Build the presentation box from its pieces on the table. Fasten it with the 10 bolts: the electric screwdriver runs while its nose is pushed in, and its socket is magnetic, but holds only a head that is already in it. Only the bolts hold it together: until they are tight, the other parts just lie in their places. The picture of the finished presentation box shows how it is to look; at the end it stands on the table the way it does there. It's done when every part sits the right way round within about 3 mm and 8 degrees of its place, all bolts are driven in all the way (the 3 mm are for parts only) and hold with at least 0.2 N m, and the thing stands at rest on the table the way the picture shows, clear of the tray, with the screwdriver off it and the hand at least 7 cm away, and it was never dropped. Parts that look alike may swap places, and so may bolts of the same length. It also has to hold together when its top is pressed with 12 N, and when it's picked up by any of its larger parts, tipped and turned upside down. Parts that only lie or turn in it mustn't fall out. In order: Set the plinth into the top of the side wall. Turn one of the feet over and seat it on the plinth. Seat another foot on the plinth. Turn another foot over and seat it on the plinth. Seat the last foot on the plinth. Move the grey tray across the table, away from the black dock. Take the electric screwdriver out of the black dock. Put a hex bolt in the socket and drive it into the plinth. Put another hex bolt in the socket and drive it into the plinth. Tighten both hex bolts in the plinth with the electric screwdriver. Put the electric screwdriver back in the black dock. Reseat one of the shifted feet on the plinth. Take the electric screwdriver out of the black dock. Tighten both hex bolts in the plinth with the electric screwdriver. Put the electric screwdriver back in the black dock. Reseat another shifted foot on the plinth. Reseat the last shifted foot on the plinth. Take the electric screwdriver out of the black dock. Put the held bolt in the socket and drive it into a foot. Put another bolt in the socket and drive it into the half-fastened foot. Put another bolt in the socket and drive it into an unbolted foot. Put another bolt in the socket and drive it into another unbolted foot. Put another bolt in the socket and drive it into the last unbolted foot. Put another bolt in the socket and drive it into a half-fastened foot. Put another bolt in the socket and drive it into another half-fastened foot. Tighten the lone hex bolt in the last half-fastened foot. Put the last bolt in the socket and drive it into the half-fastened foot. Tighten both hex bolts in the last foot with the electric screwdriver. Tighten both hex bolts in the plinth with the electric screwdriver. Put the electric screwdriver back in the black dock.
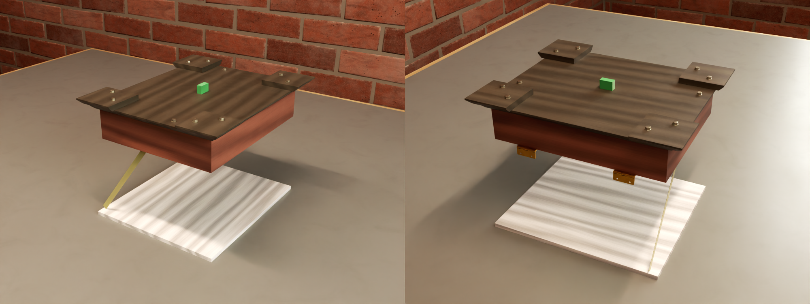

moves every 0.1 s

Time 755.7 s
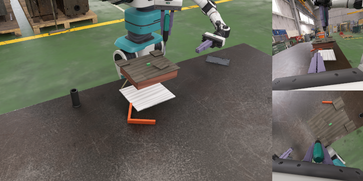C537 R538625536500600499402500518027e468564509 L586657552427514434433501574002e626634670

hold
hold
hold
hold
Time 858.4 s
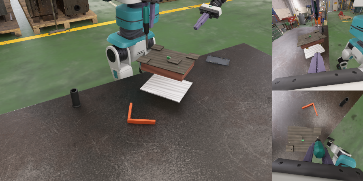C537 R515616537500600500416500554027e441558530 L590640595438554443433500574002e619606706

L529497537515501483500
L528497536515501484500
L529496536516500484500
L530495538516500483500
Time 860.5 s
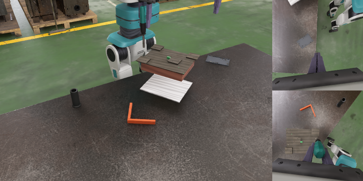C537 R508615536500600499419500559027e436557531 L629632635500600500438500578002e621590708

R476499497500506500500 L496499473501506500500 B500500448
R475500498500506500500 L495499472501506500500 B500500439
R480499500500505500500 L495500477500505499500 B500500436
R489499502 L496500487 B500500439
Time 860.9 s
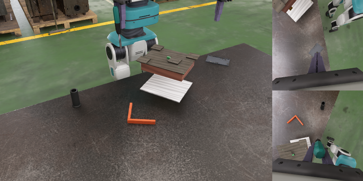C537 R477616536501600500438501578027e407562547 L620632600500600501461499592002e631592672

R498499501 L499500498 B500500448
R507499499500498501500 L504501509499498501500 B500500460
R517499498500496501500 L509501518499496501500 B500500476
R523499496500495501500 L512500525500495500500
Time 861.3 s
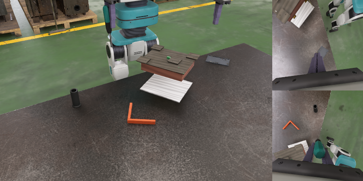C537 R470616538500600500443500582027e398561558 L617632592500600501467500594002e633592658

R525498495500494500500 L512500526500494500500
R520498496500495500500 L509500521500495501500
R510499498499497500500 L504500512
R503500499 L501500504501499500500
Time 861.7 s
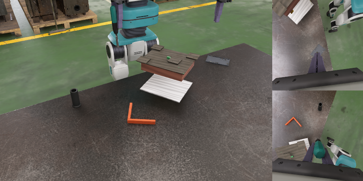C537 R477615536500600500438500578027e405557554 L620632600500600500461499592002e633590669

R501499500 L500500501
hold
L501500501
hold
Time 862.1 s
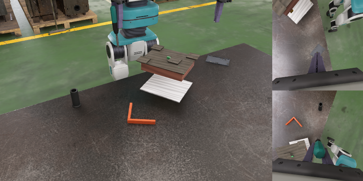C537 R477615536500600500438500578027e405557554 L621632600500600501461499592002e633590669

hold
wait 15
L498500497499499500500
L495501492499498501500
L489503483498497501500
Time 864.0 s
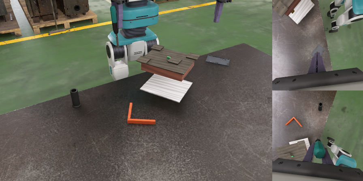C537 R477615537500600500438500578027e405557554 L620632598499600500460500591002e633590668

L483504473496494502500
L477505465495492503500
L473506461494491503500
L472508458493491504500
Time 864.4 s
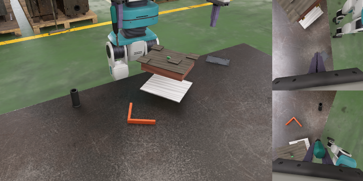C537 R477615536500600500438500578027e405557554 L610635584496600493450504586002e633594656

L472509457493491504500
L473509457493491505500
L474508457493490505500
L473507458494490505500
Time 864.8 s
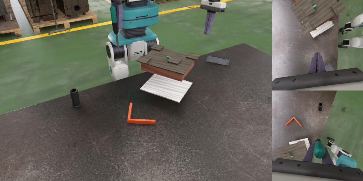C537 R477615536500600500438500578027e405557554 L598639565491598483437507577002e630598642

L473506459494491505500
L473505458493491505500
L473505458493491505500
L474506459494491506500
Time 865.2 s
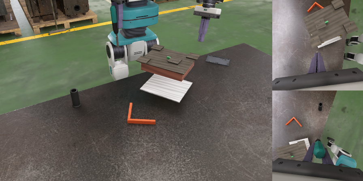C537 R477615536500600500438500578027e405557554 L586641546486595474426508567002e624602628

L475507459494491506500
L475507458494491506500
L474506456494491506500
L474506457494491507500
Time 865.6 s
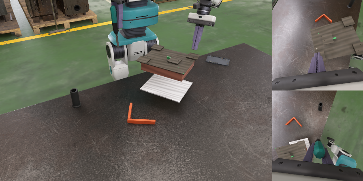C537 R477615536500600500438500578027e405557554 L574644528482592465417505556002e616605616

L475508459495491507500
L479509466495493505500
L483510475496495504500
L490510485497496503500
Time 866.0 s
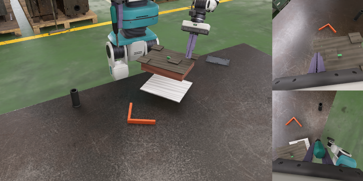C537 R477615536500600500438500578027e405557554 L564648513478588457411500546002e608608608

L496509494
L499505498
hold
hold
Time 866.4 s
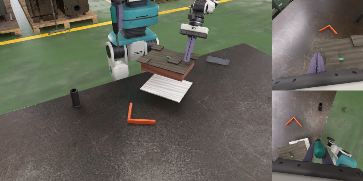C537 R477615536500600500438500578027e405557554 L563651511478587455410500545002e607610608

hold
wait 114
R500497500
R499495500
R495495496
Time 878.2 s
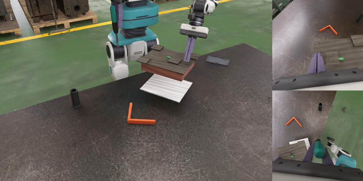C537 R477615536500600500438500578027e405557554 L563651511478587456410500545002e607610608

R490498491
R482505485499500501500
R475513480
R472517475499500502500
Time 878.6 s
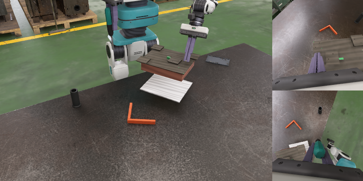C537 R470617530499600499438500578027e400561555 L563651511478587455410500545002e607610608

R470518473
R469518472499500502500
R468519471498500502500
R468520471e489510506
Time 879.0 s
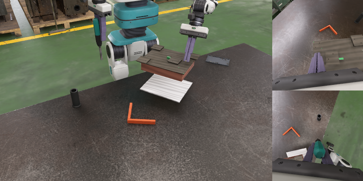C537 R456626518497600498438499578027e395568557 L563651511478587455410500545002e607610608

R468520472498500501500
R468520471498500502500
R468521471
R469520472499500502500
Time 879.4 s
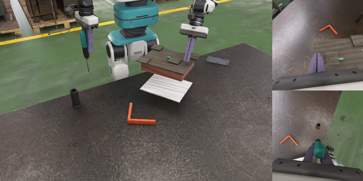C537 R441635505495600497438499578027e391572559 L563651511478587455410500545002e607610608

R471519474
R476518479498500501500
R483518485498500501500
R491514490
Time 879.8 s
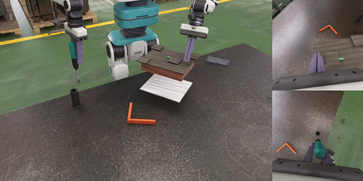C537 R430644496494600496438499578027e391576559 L563651511478587456410500545002e607610608

R497509495
R499504498
hold
hold
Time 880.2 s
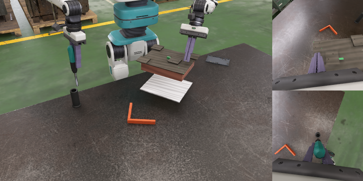C537 R429647494493600495438500578027e391576559 L563651511478587456410500545002e607610608

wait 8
R500499499
R498500497
R495501495
R491504493
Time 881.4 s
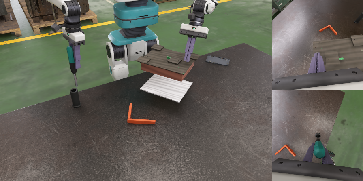C537 R428647493493600495438500578027e391576558 L563651511478587456410500545002e607610608

R489506493
R492507495
R497508497
R500510499e501499499
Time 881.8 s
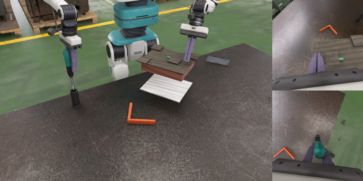C537 R425651490494600495438500578027e392577558 L563651511478587456410500545002e607610608

R500510501
R500506500
R499504500
hold
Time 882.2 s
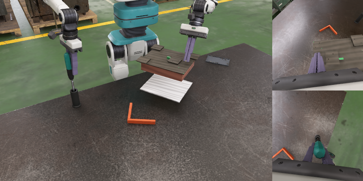C537 R425655490493600495438500578027e392577558 L563651511478587456410500545002e607609608

hold
hold
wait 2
R500501500
R500505501
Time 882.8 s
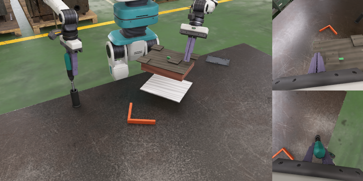C537 R425655490493600495438500578027e392578557 L563651511478587456410500545002e607609608

R500512501
R500520500
R499524500
R499524500
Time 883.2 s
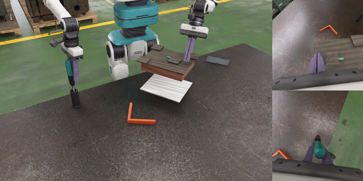C537 R425665490493600495438499578027e393580557 L563651511478587456410500545002e607609608

R500520500
R500516499
R500512499
R500510500
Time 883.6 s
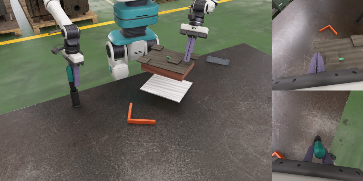C537 R425672490493600495438500578027e394582555 L563651511478587456410500545002e607609608

R500507500
R500503500
R500501500
hold
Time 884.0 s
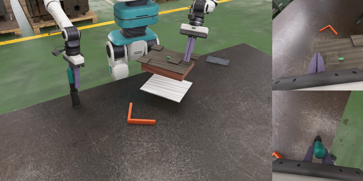C537 R425674490493600495438500578027e394583555 L563651511478587455410500545002e607609608

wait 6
R500499501
R500499501500500500533
R500500500
hold
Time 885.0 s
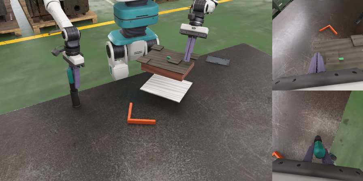C537 R425674490494600495438500578027e394583555 L563651511478587456410500545002e607609608

hold
hold
hold
hold
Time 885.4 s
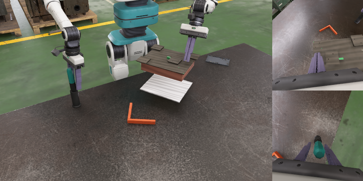C537 R425674490494600495438500578060e394583555 L563651511478587455410500545002e607609608

R500496500
R500490500
R500483501
R500477502
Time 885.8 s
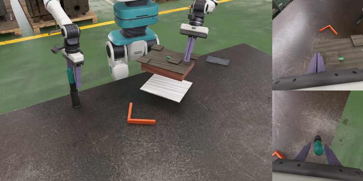C537 R425669490494600495438500578060e393582556 L563651511478587456410500545002e607609608

R500473501e497490504
R499471500
R499471500
R499471500
